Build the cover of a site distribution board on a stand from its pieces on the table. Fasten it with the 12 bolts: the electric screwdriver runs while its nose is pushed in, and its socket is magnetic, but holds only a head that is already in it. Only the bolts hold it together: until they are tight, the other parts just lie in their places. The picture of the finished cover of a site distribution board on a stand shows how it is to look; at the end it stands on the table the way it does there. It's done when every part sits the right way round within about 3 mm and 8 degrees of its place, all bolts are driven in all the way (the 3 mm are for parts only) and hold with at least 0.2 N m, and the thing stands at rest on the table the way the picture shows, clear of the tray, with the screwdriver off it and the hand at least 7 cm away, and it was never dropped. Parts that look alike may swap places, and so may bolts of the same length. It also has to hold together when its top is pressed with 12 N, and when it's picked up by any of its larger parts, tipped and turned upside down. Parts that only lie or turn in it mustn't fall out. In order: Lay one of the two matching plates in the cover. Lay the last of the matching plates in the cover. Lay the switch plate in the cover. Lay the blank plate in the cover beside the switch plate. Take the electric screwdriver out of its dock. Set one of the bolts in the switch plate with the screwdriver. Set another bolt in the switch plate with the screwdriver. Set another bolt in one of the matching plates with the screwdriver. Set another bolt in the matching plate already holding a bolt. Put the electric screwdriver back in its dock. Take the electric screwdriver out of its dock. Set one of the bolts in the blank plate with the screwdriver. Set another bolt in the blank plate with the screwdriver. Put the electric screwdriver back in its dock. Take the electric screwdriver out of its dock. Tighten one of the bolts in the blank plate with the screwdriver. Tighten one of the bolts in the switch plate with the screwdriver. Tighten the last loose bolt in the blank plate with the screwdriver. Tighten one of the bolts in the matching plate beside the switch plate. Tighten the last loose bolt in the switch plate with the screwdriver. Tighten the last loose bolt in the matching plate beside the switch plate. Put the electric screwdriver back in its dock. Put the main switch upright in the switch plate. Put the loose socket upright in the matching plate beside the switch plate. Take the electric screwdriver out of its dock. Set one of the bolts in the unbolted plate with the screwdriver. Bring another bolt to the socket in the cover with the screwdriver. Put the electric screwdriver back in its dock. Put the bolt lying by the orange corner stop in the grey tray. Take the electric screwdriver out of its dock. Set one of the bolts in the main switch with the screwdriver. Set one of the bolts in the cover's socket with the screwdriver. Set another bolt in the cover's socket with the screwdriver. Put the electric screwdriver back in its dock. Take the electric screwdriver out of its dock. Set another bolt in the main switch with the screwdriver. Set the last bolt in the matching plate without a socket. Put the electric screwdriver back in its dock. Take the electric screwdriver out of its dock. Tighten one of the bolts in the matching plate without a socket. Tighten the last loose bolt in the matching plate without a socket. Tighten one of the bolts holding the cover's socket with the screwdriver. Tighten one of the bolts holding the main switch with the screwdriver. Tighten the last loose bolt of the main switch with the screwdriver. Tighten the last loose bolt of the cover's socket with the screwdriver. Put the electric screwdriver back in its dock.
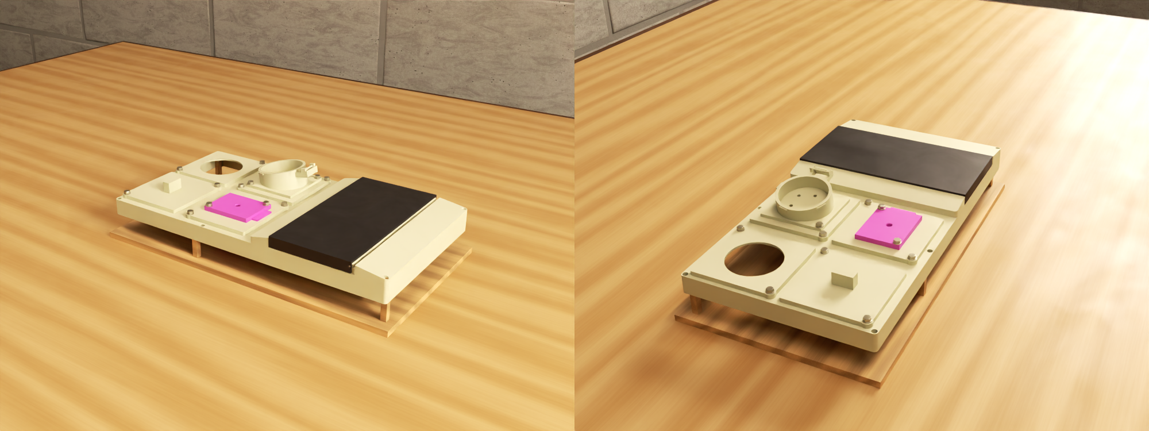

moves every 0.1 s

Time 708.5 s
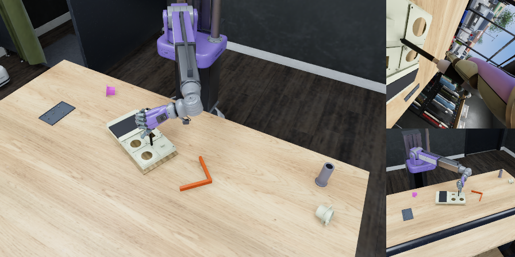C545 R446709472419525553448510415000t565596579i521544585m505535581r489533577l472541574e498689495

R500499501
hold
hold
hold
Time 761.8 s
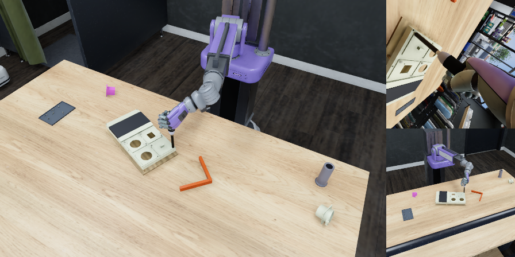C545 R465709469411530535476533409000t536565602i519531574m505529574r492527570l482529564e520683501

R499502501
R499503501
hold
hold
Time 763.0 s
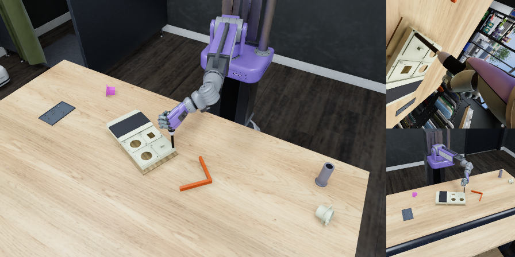C545 R465709469411530535476533409000t536565601i519531574m505529574r492527570l482529564e520683501

R500499501
R500497501
R500498501m500500499
hold
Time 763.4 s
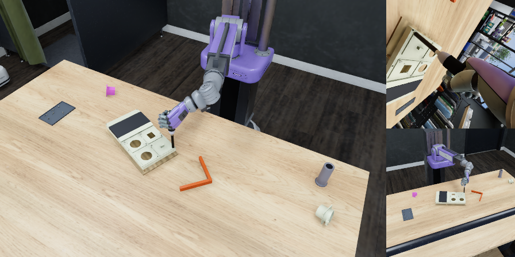C545 R465708469411529535475533409000t536565601i519531574m505529575r492527570l482529564e521682501

hold
hold
Rl502501497
hold
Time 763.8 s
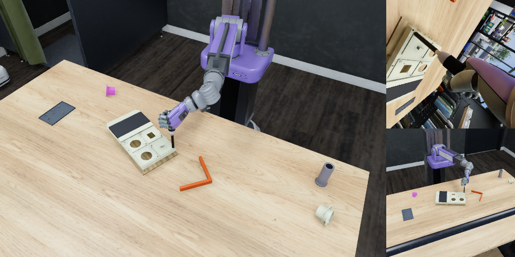C545 R465708469411529535475533409000t536565601i519531574m505529574r492527570l482529564e521682501

R500501501
Rt499504499
R500499501
R497500503499500498500t499504498
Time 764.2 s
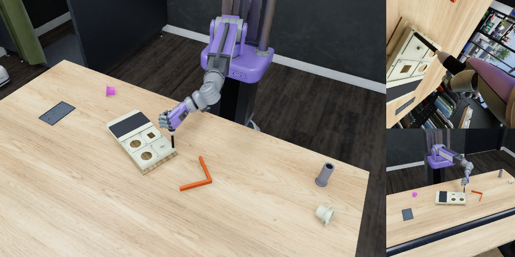C545 R466708469411529535475533409000t536565602i519531574m505529574r492527570l481529564e521682501

R492502507496500494500
R487505511492500491500
R484507513490500489500
R484508513490500487500l503500497
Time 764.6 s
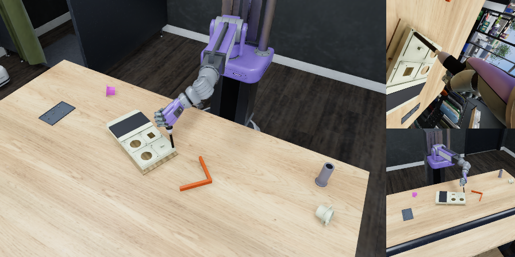C545 R461711472415543531479527406000t536565602i519531574m505529574r492527570l481529564e515680507

R484509513490500487500
R487509511491500489500r500499499
R490508509493500491500
R493505506495500494500
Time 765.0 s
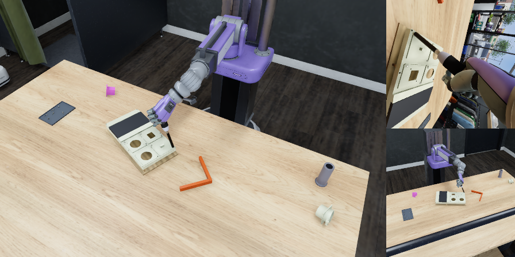C545 R456715476424560525482518403000t536565602i519531574m505529574r492526570l482529564e506679514

R497501503
R500498501
Ri500500482
R500497501
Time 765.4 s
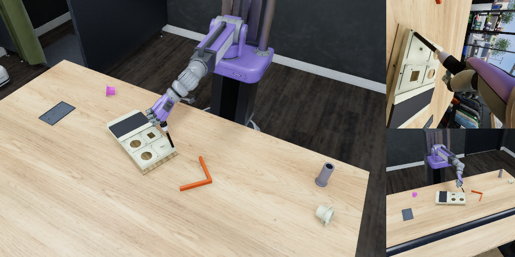C545 R456716477425562524483516403000t536565602i519531574m505529574r492526570l482529564e505679516

hold
hold
hold
hold
hold
Rl503501497
hold
Rt498504497
hold
Rl502501498
Rm501500499
Rt498503499
hold
Rm500500499
hold
hold
hold
Rm499500499
hold
hold
hold
Rl503501497
hold
hold
hold
hold
Rm501500500
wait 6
Rl503500497
hold
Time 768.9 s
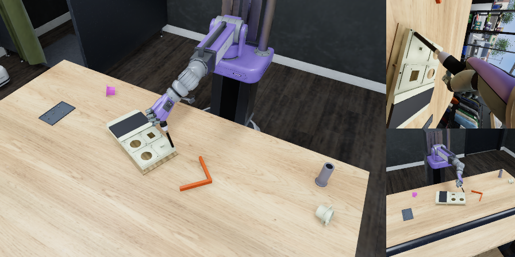C545 R456715477425562524483516403000t536565602i519531574m506529574r492526570l482529564e505679516

R500497501m499500499
R500495501
R499492501501500500500
R496489503503501500500
